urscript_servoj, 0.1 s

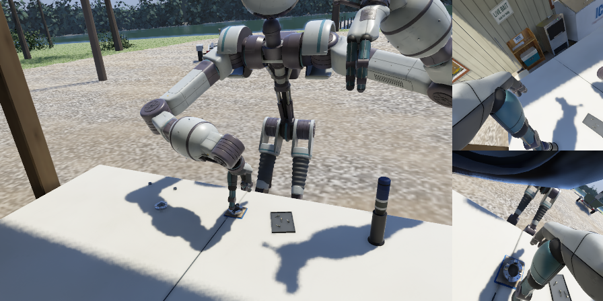R joints 88 24 -83 95 99 -98 -105, 550 12 63, 5 0 -100, -100 6 -5, 84, tips 21 -13 152, 21 128 153, 8 54 92. L joints 81 64 -17 123 72 -107 39, 591 377 508, 0 0 -100, -100 0 0, 119, tips 21 14 152, 30 -130 154, 6 -130 154. Torso joints 470. Base. Camera 1448 436 675, -81 -43 -39, -43 90 -8
servoj([1.5335, 0.4195, -1.4448, 1.6528, 1.7193, -1.7071, -1.8363]) # right
rq_move(75) # right
set_thumb([0.021, -0.013, 0.152]) # right
set_index([0.021, 0.128, 0.153]) # right
set_middle([0.008, 0.054, 0.092]) # right
servoj([1.4063, 1.1219, -0.2895, 2.1510, 1.2536, -1.8641, 0.6744]) # left
rq_move(0) # left
set_thumb([0.021, 0.014, 0.152]) # left
set_index([0.030, -0.130, 0.154]) # left
set_middle([0.006, -0.130, 0.154]) # left
set_torso([0.470])
set_base([0.000, 0.000, 0.0000])

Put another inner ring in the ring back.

servoj([1.5315, 0.4265, -1.4417, 1.6560, 1.7201, -1.7028, -1.8288]) # right
rq_move(78) # right
set_thumb([0.021, -0.010, 0.153]) # right
set_index([0.021, 0.127, 0.154]) # right
set_base([0.000, 0.000, -0.0001])
